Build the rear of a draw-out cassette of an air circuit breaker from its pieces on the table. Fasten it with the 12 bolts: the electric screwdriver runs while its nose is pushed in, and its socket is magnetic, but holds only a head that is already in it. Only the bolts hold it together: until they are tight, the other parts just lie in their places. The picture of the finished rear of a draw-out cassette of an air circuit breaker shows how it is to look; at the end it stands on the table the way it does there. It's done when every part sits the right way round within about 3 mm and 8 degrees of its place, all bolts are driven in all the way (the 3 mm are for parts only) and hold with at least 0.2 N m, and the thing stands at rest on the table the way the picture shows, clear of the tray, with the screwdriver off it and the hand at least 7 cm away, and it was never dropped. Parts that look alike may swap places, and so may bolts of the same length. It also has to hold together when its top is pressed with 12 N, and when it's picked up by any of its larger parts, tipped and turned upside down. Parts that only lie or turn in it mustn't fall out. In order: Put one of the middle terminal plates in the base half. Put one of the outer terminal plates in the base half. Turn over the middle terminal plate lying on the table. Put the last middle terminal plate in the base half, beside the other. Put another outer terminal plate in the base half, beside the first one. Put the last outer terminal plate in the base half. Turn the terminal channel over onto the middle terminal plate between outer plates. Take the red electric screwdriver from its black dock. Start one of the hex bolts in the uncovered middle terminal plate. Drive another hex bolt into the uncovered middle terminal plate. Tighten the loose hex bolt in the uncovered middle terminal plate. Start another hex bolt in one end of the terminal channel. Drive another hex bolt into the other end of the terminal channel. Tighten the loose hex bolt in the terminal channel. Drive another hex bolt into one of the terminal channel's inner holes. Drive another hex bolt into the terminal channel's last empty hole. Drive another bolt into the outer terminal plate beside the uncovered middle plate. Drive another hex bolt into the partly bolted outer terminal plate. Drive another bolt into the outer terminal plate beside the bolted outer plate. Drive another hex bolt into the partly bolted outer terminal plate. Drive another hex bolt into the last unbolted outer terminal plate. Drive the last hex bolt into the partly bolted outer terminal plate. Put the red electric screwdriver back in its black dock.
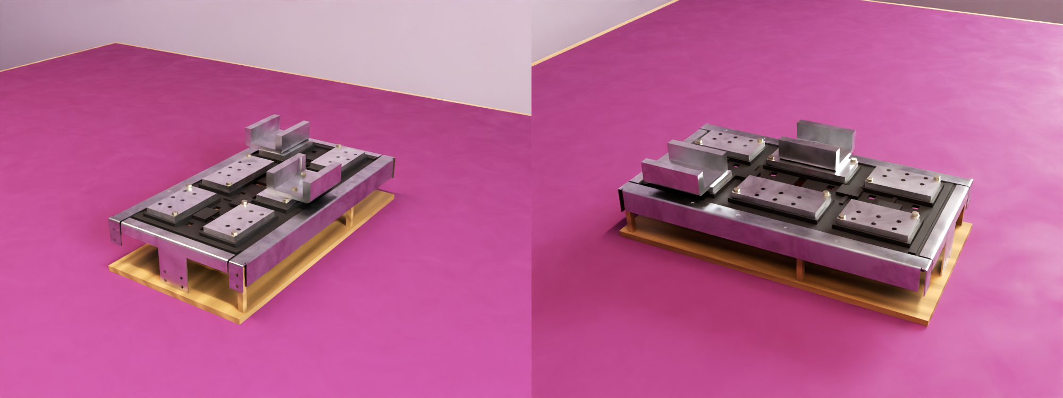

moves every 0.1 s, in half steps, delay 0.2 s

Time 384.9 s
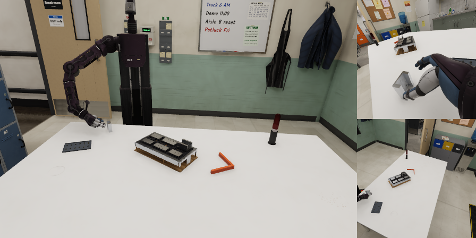C524 R380657564575558533543495410070t513498604i520580605m505581605r492534555l483533550e327578604

R512520509
R514518507
R510510506
hold
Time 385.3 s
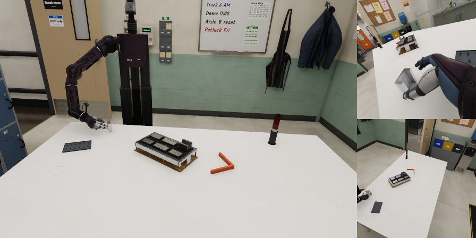C524 R381660566577551537544499410070t513498604i520580605m505581605r492534555l483533550e331583603

R500500502
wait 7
R502500501
R505502503
R509502504502502500500
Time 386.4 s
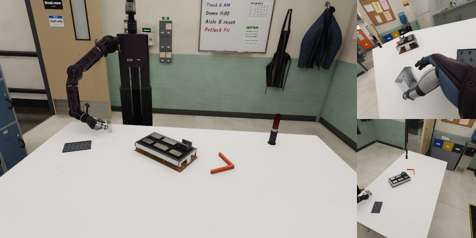C524 R382661567577551537544499410070t513498604i520580605m505581605r492534555l483533550e332584603

R514506507502502501500
R516510508
R517512510
R516512508
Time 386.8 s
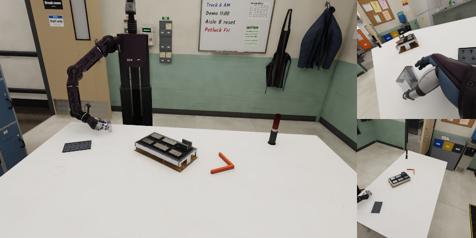C524 R383662567577551537543500410070t513498604i520580605m505581605r492534555l483533550e332585604

R514510507500502502500
R510506506
R505502505
R503500503500500500500
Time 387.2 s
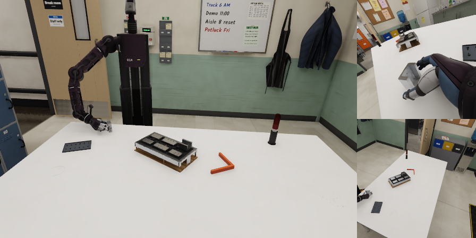C524 R386664569577552537543501410070t513498604i520580605m505581605r492534555l483533550e333586604

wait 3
Rt500505500i500495500m500495500
hold
Rt500505500i500496500m500495500
Rt500508500i500497500m500496500l500500499
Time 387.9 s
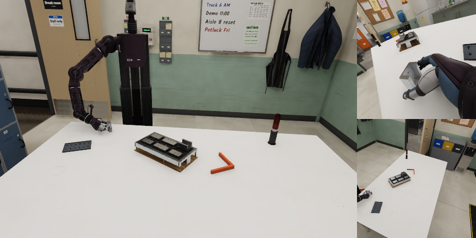C524 R386665569577552537543501410068t513499604i520579605m505579605r492534555l483533550e333586604

Rt500515499i499492500m500493499r500500497l500500498
Rt501525497i499487499m500488498l500500498
Rt502531493i499483498m500483497l500500498
Rt502530493i499483498r500500498l500500498
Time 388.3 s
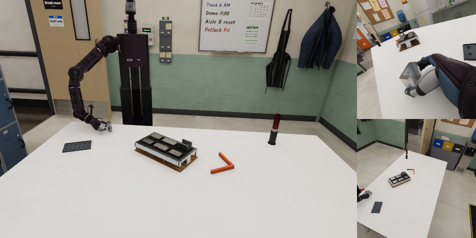C524 R386665569577552537543501410051t513509604i520572605m505573605r492534555l482533549e333586604

Rt503533491i499481497m500482496r500500498
Rr500500498l500500498
Rr500500498
Ri499482498r500500498l500501498
Rt502531492i499483498m499483497r500500498
Rt502530492i499484498m499484497r500501498l500501498
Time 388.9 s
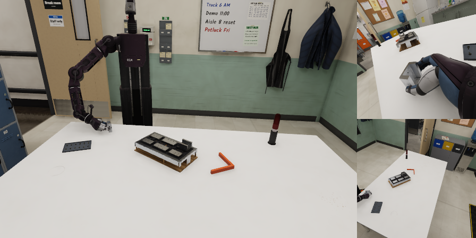C524 R386665569577552537543501410047t513511605i520570605m506570605r492534550l482533545e333586604

Rt502529493m499485497
Rt502527494i498485498
Rm500486497r500501499
R502496501t502526494i499486498
R502492501
R502488500r499501499
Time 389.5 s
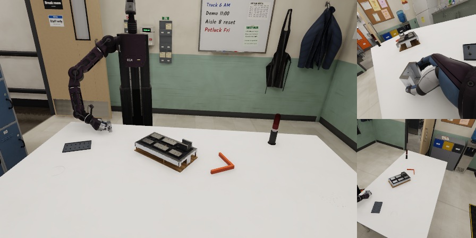C524 R386665569577552537543501410047t513511605i520570605m505570605r492535548l482535543e333586604

R502484500t502527494
R502482500
R500482502m499486497
R502484501
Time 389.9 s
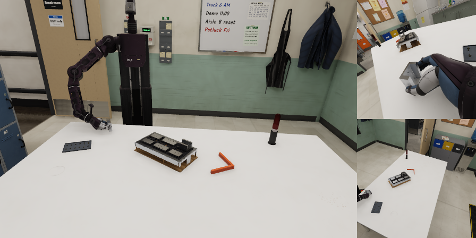C524 R386663569577552537543501410047t513510605i520570605m506570605r491536547l482535543e331585604

R502486500
R502490500
hold
hold
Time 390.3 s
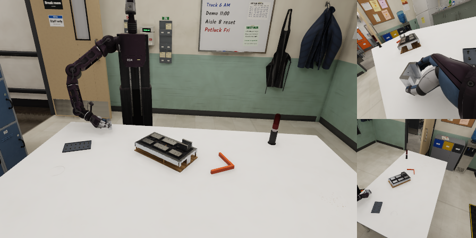C524 R387660569577552537543501410047t513510605i520570605m505570605r491536547l482535543e329582604

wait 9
B502500500
B510502500
B523504500
B537507500
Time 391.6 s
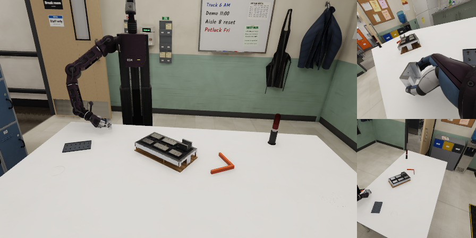C524 R387659569577552537543501410047t513510605i520570605m505570605r491536547l482535543e329582604

Rt503527494 B548509500
B557511499
B562511499
Rt502527494 B562511499
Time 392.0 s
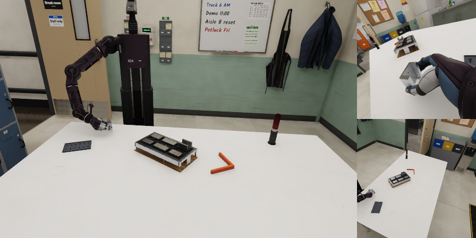C524 R392659556577552537543500410047t513510605i520570605m505570605r491536547l482535543e334582591

B558510500
B553510500
B544508500
B531506500
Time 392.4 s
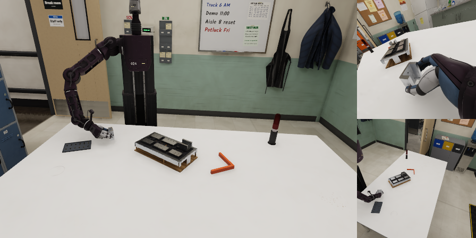C524 R401659531577552537542501409047t514510605i520570605m505570605r491536547l482535543e343582567

B518503500
hold
Rt501527494
hold
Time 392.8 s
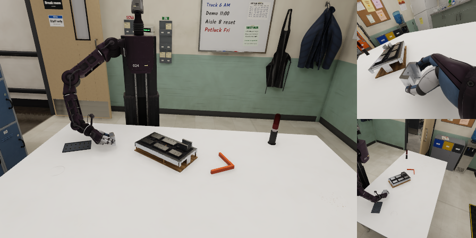C524 R406659517577552537543501410047t514510605i520570605m505570605r491536547l482535543e348582553

hold
hold
hold
hold
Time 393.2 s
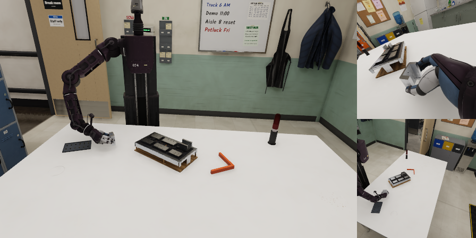C524 R406659518577552537542501409047t513510605i520570605m505570605r491536547l482535543e348582553

hold
hold
hold
hold
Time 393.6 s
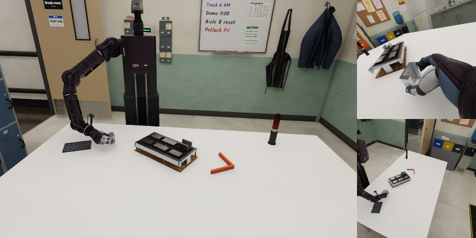C524 R406659518577552537542501409047t513510605i520570605m505570605r491536547l482535543e348582553

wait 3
R506496499498498500500
R510494498494496501500
R514492497490492500500
R516490496488490501500
R523488493484486502500
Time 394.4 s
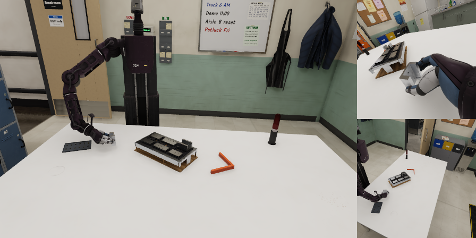C524 R407659518577552537544499410047t513510605i520570605m505570605r491536547l482535543e348582553

R529486491482484502500
R535484490478480503500
R538480487474478502500
R540480486472476503500
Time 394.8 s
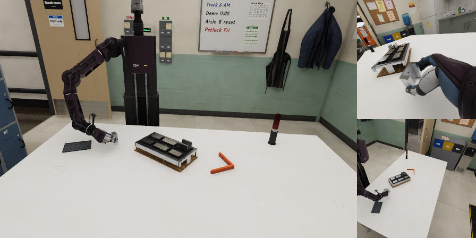C524 R411657516573557538552490415047t513510605i520570605m505570605r491536547l482535543e350581551

R542482486472476503500
R542484488470476503500
R542484488470476503500
R542484488470476503500
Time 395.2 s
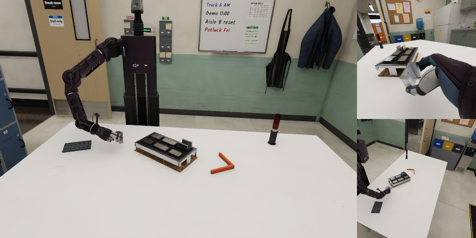C524 R418653513566566538565476428047t513510605i520570605m505570605r491536547l482535543e353580547

R542486488472476503500
R544486487472476503500
R544486487470476503500
R542486488470476503500
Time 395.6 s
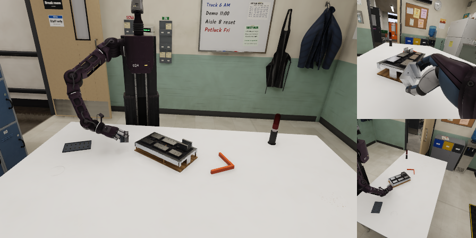C524 R427651511558574533576464446047t513510605i520570605m505570605r491536547l482535543e357580543

R542488488472476503500
R540488486472476503500
R540488486470476503500
R540488488470474503500
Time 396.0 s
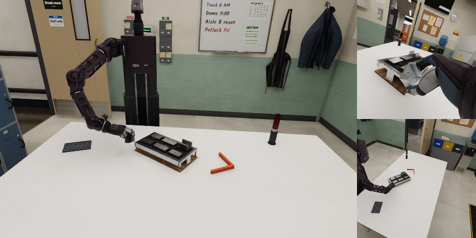C524 R435648508552581527584457468047t513510605i520570605m505570605r491536547l482535543e362579538

R543488490470476503500
R543488490470476503500t502527494
R540490488472476503500
R540490488472476505500
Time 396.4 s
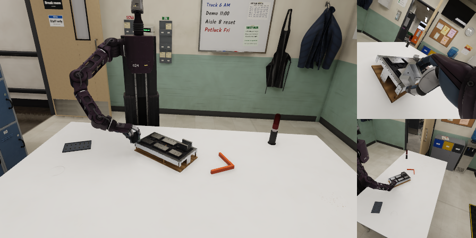C524 R443646505546587518589454493047t513510605i520570605m505570605r491536547l482535543e369577534

R541490490470476503500
R541490490470476503500
R540490488470476503500
R538492489472476503500
